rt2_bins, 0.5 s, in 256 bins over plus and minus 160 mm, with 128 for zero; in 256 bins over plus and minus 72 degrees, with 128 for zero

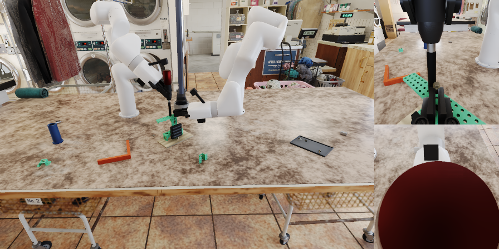R 372 -54 247, 11 70 -70, 99 -14 1, 30. L 373 2 137, -11 -99 -12, -99 12 0, 3. Camera 1271 55 525, -89 -2 -45, 0 100 -3

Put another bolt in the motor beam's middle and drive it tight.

0 128 128 128 128 128 128 255 128 128 128 128 128 128 255
